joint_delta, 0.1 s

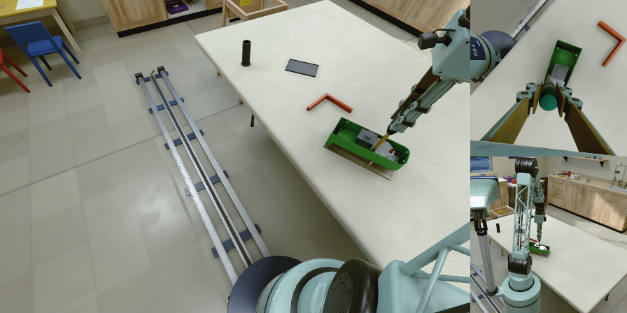R joints 26 12 130 1 40 -94, 480 -218 225, 0 1 -100, 93 -37 -1, 32. Torso joints 7. Base. Head 2 57. Camera 50 213 664, 55 2 -84, 4 -100 0

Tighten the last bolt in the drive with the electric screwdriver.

R500504504500493500468 B500500500
